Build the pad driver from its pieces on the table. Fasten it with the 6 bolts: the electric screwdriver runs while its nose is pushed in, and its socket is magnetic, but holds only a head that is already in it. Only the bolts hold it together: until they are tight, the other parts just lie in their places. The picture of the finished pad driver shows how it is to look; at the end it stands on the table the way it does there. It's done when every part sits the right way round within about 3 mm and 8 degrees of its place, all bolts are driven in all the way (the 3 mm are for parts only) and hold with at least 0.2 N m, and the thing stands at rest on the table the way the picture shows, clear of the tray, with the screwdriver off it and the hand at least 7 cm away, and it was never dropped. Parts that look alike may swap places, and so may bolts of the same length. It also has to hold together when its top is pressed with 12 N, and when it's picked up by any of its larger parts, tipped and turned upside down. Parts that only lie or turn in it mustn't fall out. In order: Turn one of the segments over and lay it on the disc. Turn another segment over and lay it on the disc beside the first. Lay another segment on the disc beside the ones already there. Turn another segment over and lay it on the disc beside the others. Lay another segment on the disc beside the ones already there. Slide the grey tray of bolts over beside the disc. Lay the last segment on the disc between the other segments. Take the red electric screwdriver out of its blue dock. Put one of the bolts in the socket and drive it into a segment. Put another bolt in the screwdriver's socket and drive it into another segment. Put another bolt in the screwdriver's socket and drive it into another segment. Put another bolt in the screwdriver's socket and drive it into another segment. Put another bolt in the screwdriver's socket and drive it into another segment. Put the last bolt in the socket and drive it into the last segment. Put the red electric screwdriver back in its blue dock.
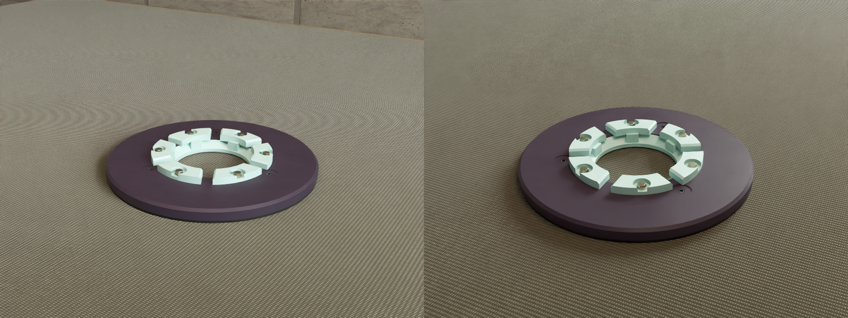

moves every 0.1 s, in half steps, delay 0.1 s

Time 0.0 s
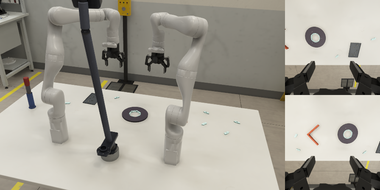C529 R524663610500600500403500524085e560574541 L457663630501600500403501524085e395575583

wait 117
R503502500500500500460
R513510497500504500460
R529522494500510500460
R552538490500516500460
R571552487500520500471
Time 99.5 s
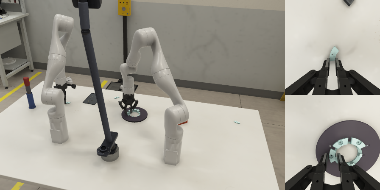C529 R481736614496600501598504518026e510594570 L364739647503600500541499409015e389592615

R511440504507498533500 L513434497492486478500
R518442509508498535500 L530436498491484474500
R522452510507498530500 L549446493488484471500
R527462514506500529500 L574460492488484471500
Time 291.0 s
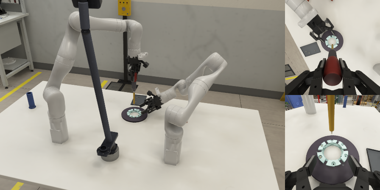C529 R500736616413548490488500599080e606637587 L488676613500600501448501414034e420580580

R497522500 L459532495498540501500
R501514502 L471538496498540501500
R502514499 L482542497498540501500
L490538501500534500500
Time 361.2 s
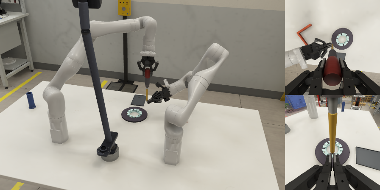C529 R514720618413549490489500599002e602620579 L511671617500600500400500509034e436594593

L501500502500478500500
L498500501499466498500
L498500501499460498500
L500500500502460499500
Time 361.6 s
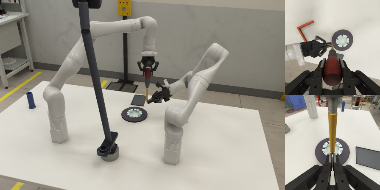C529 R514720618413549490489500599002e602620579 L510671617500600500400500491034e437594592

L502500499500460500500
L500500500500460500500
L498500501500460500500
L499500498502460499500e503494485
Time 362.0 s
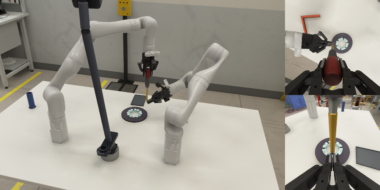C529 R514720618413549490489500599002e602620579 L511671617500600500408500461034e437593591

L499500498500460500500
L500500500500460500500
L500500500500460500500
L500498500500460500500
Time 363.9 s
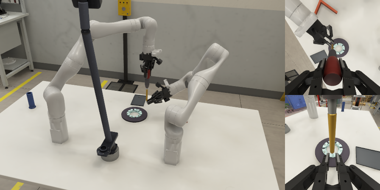C529 R514720618413548490489500599016e603621579 L511671617500600500443500418034e438592587

R504510499500500500540
R506522498500500500540 L498500501500502500500
R499536498498500501526 L487504506500510500500
R483544499500500503500 L473508512500520500500
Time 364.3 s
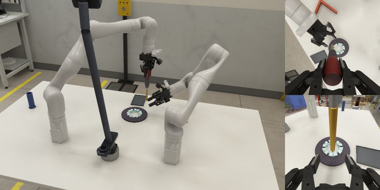C529 R515722618413549490489500599074e603622580 L511671617500600500443500418034e438592587

R461548497 L460512521500530500500
R449546496e486536533 L455518525500536500500
R459546495 L454522526500540500500
R481546496 L460526521500542500500
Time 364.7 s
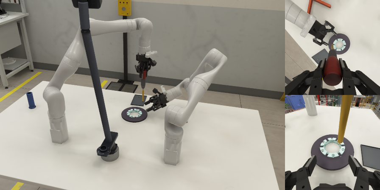C529 R508732617412547490488500599080e603631586 L503674621501600501427501431034e432589589

R493536498 L466530516501544502500
R497526500501500502500 L473536512500546500500
R501518502 L481540508500548500500
R501512502 L487540506500546500500
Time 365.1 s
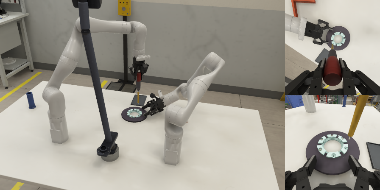C529 R505740617412546490488500599081e604639589 L495683625501600501407501463034e425587593

L493536501498540501500
L496532501501532502500
R503514500 L498522501500522500500
L500512500500514500500
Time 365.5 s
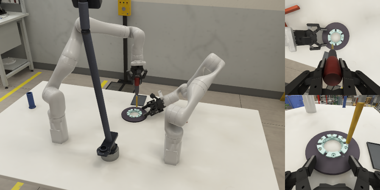C529 R505740617412546490488500599081e604639589 L494690625501600501401501488034e424589596

hold
L502500499500502500500
hold
hold
hold
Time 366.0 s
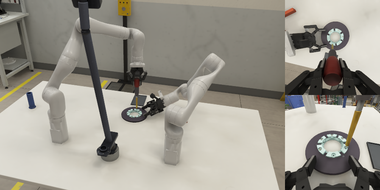C529 R505740617412546490488500599081e604639589 L494692625501600501400501494034e424589597

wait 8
L500500500
L500504500
L500506500
L500504500
L500502500
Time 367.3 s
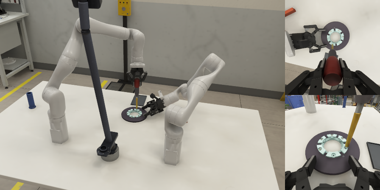C529 R505740617412546490488500599081e604639589 L494693625501600501400501494034e424589597

hold
hold
L500500500
hold
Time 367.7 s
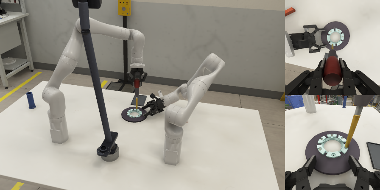C529 R505740617412546490488500599081e604639589 L494693625501600501400501494034e425589597

hold
L500498497
hold
L500498497
hold
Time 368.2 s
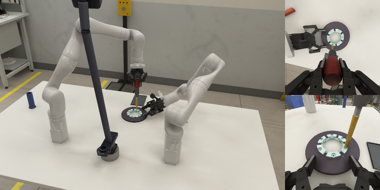C529 R505740617412546490488500599081e604639589 L494693625501600501400501494034e425589597

L499500498
L500500500
L501500502
L501500502
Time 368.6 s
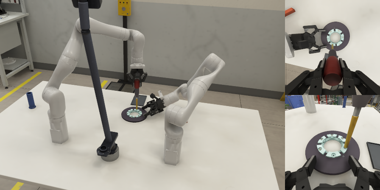C529 R505740617412546490488500599081e604639589 L494693625501600501400501494034e425589597

L498502501
hold
hold
hold
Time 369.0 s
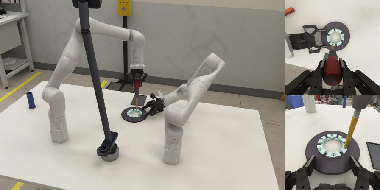C529 R505740617412546490488500599081e604639589 L494694625501600501400501494034e425589597

hold
hold
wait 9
L502500499
L502502499
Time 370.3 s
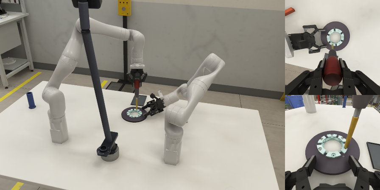C529 R505740617412546490488500599081e604639589 L494694625501600501400501494034e425589597

L500502497
L500500500
L501500504
hold
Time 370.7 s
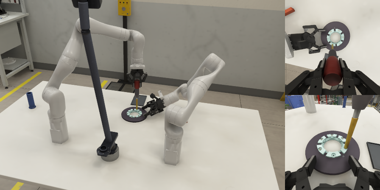C529 R505740617412546490488500599081e604639589 L494694625500600500400500494034e425590597

L498502501
L497502497
L498502494
L500502494
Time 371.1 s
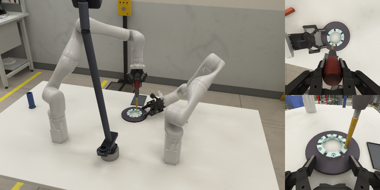C529 R505740617412546490488500599081e604639589 L494694625501600501400501494034e425590597

L502502496
L504502499
L504502505
L502502506
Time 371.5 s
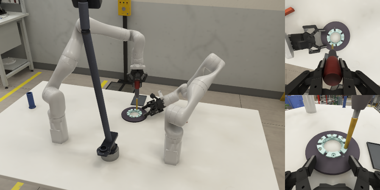C529 R505740617412546490488500599081e604639589 L494694625500600501400500494034e425589597

L500502506
hold
hold
hold
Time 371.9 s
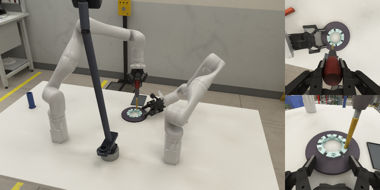C529 R505740617412546490488500599081e604639589 L494694625500600500400500494034e425590598

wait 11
L500504500
L499506498
L499510498
L500512500
L500514500
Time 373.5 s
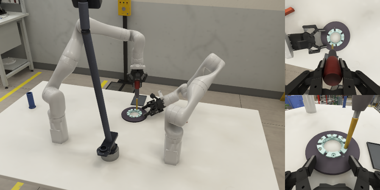C529 R505740617412546490488500599081e604639589 L494695625500600501400500494034e425590597

hold
hold
hold
hold
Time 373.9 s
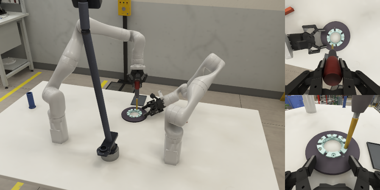C529 R505740617412546490488500599081e604639589 L494695625500600501400500494034e425590597

hold
hold
hold
hold
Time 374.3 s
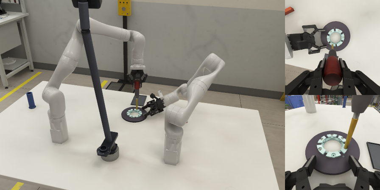C529 R505740617412546490488500599081e604639589 L494695625500600501400500494034e425590598

hold
hold
hold
hold
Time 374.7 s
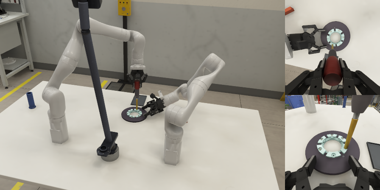C529 R505740617412546490488500599081e604639589 L494695625500600501400500494034e425590598

hold
hold
L500510500
hold
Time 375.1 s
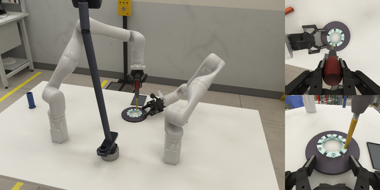C529 R505740617412546490488500599081e604639589 L494695625500600501400500494034e425590598

hold
hold
hold
hold
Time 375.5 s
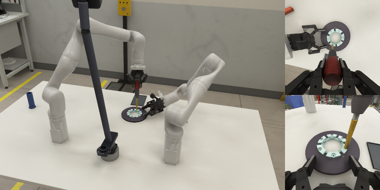C529 R505740617412546490488500599081e604639589 L494696625500600501400500494034e426590598

L500510500
hold
hold
hold
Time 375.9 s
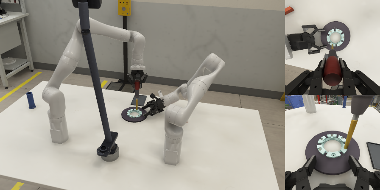C529 R505740617412546490488500599081e604639589 L494696625500600501400500494034e426590598

hold
hold
hold
hold
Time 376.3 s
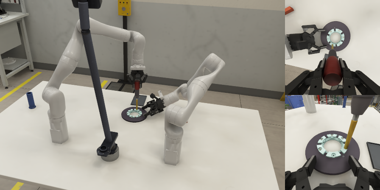C529 R505740617412546490488500599081e604639589 L494696625500600501400500494034e426590598

hold
hold
hold
hold
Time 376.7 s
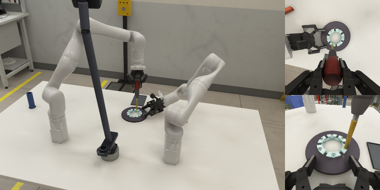C529 R505740617412546490488500599081e604639589 L494696625500600501400500494034e426590598

L500508500
Le485512531
hold
hold
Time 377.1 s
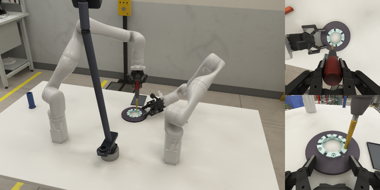C529 R505740617412546490488500599081e604639589 L494696625500600501400500494034e425591600

hold
hold
hold
hold
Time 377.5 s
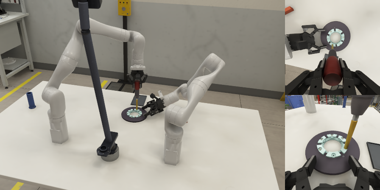C529 R505740617412546490488500599081e604639589 L494696625500600501400500494034e424592601

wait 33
L498504501
L498500501
L498496501
L500492500
L500484500
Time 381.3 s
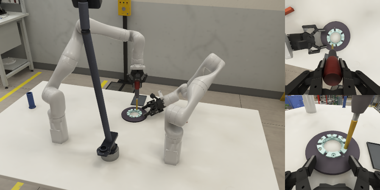C529 R505740617412546490488500599081e604639589 L494695625500600501400500494034e423591601

L500474500
L500462500
R503512500500502497505 L500460500
R508498501 L498446501500502500500
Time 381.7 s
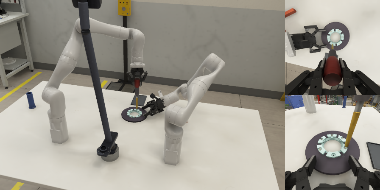C529 R505740617412546490488500599081e604639589 L494691625501600501400501494034e422590600

R515482503 L496434498500506500500
R523458509 L486434499500506500500
R524444516499500498500 L475440498500504500500
R519454523486508493500 L466446500500504500500
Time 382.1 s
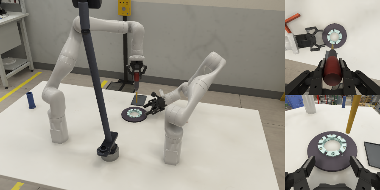C529 R508734618412547490489500599085e604632586 L492677625501600501400501497034e418586597

R509468526474516488500 L459452501500506500500
R499480527469518485500 L447460503500506500500
R497488531469520482460 L435466500498506501500
R493494529469522482460 L426470500500506503500
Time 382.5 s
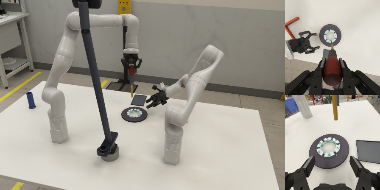C529 R510728623415552491499516599085e597624586 L484669625501600501400501501034e411583594

R490494532469524482460 L422474501501506502500
R489494533470524483500 L420476502500504500500
R487496534472524482460 L422478503500504500500
R490498532473524484464 L430480501498504501500
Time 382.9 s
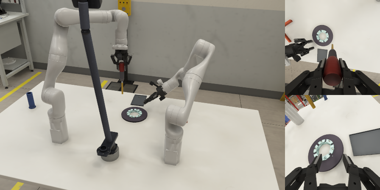C529 R508727630421561492519537591045e585617589 L467663625501600501400501505034e399577587

R490496535473524484500 L440482501498504501500
R490500532473524484500 L459486501
R487498532476526484500 L474492501501502502500
R490502532477526482500 L488496502
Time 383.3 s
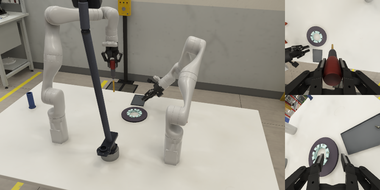C529 R506726637427568492539551576045e573613591 L455660625501600500400501508034e391573580

R490500535479526484500 L496498501
R489500533477526485500e442494509
R490500532479528484500
R490500532480528486500
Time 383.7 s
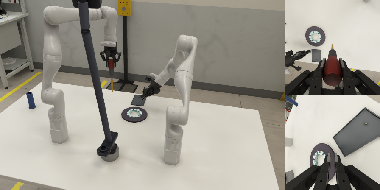C529 R504727644434575493559557557009e561612593 L453660625500600501400500508034e390573579

R490498532480528486500
R492500531480528486500
R488498529481528484500
R490498529483528486500
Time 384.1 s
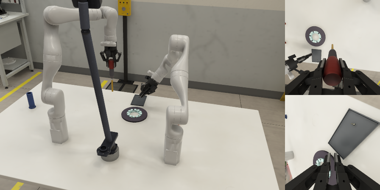C529 R502726650441580494574558534009e551611595 L453660625500600501400500508034e390573579

R488496529483528486500
R490500529484530484500
R489500530484530484500
R492500531484530484500
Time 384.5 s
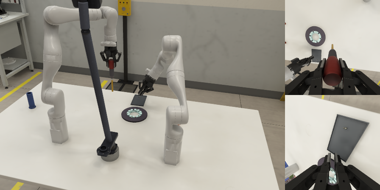C529 R500726657448585495585552510009e541613596 L453660625500600501400500508034e390573579

R489500530486530486500
R488498529486532486500
R491500526486532486500
R494502524488532486500
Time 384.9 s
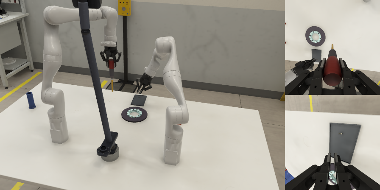C529 R498726663457590496589542484009e533616597 L453660625500600501400500508034e390573579

R496506519488534486500
R496506519490536485500
R496506519489536483500
R494508515490534485500
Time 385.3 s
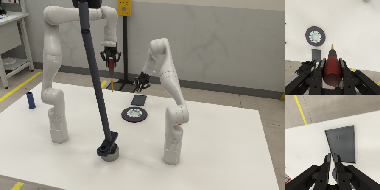C529 R497727668465594497585531458009e525619598 L453660625500600501400500508034e390573579

R496512514490536485500
R494512515493538485500
R495514512493538485500
R498514510493538485500
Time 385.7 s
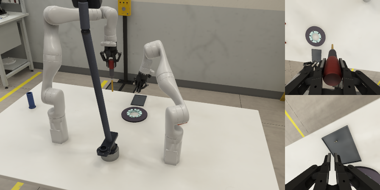C529 R496729671475597498573518434009e517623599 L453660625500600501400500508034e390573579

R499514508493538485500
R500518506494538484500
R500518506497540484500
R501516504498540486500
